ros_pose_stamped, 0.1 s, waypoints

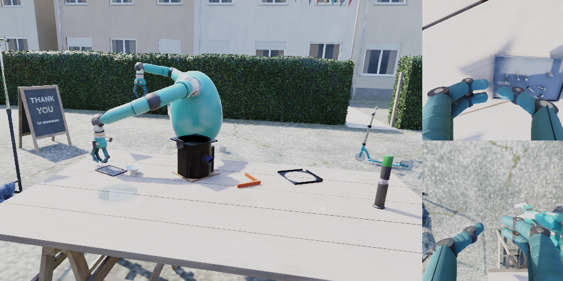R 396 -389 297, 0 0 -100, -97 23 0, 30, tips 0 -24 145, 12 23 147, -12 23 146. L 498 511 34, 1 0 -100, -79 62 -1, 12, tips 0 15 130, 12 -14 131, -12 -14 131. Base. Camera 62 2084 587, -10 -96 -26, -99 10 3
right_pose: {position: {x: 0.3964, y: -0.3895, z: 0.2967}, orientation: {x: 0.621, y: -0.784, z: 0.000, w: 0.002}}
right_gripper: {position: 0.0296}
right_thumb: {thumb_x: 0.0000, thumb_y: -0.0239, thumb_z: 0.1453}
right_index: {index_x: 0.0115, index_y: 0.0229, index_z: 0.1465}
right_middle: {middle_x: -0.0115, middle_y: 0.0226, middle_z: 0.1462}
left_pose: {position: {x: 0.4984, y: 0.5112, z: 0.0340}, orientation: {x: -0.437, y: 0.899, z: -0.003, w: 0.003}}
left_gripper: {position: 0.0125}
left_thumb: {thumb_x: 0.0000, thumb_y: 0.0155, thumb_z: 0.1298}
left_index: {index_x: 0.0115, index_y: -0.0139, index_z: 0.1310}
left_middle: {middle_x: -0.0115, middle_y: -0.0144, middle_z: 0.1307}
base: {forward: 0.0000, left: 0.0000, turn_left: 0.000}

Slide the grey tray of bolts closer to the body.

right_pose: {position: {x: 0.3967, y: -0.3892, z: 0.2967}, orientation: {x: 0.617, y: -0.787, z: 0.002, w: -0.001}}
right_gripper: {position: 0.0297}
right_thumb: {thumb_x: 0.0000, thumb_y: -0.0235, thumb_z: 0.1444}
right_index: {index_x: 0.0115, index_y: 0.0231, index_z: 0.1466}
right_middle: {middle_x: -0.0115, middle_y: 0.0221, middle_z: 0.1460}
left_pose: {position: {x: 0.4985, y: 0.5116, z: 0.0299}, orientation: {x: -0.437, y: 0.899, z: -0.003, w: 0.004}}
left_gripper: {position: 0.0128}
left_thumb: {thumb_x: 0.0000, thumb_y: 0.0156, thumb_z: 0.1293}
left_index: {index_x: 0.0115, index_y: -0.0142, index_z: 0.1314}
left_middle: {middle_x: -0.0115, middle_y: -0.0152, middle_z: 0.1303}
base: {forward: -0.0003, left: -0.0001, turn_left: 0.000}
